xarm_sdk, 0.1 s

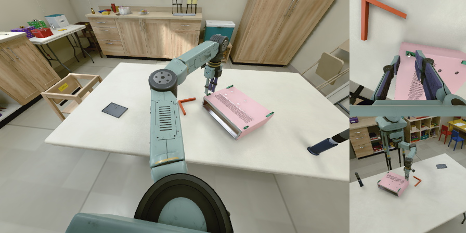R 853 -119 142, -5 -5 -100, 70 -72 0, 35. Base. Camera 233 10 573, 65 9 -75, 13 -99 0
arm.set_servo_cartesian([852.9, -119.4, 141.9, 179.9, 4.0, 44.3])
arm.set_gripper_position(249)
base.move(0.0, 0.0, 0.0)

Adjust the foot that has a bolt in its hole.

arm.set_servo_cartesian([854.1, -120.6, 142.0, 179.8, 3.5, 28.5])
base.move(0.0, -0.2, 0.0)
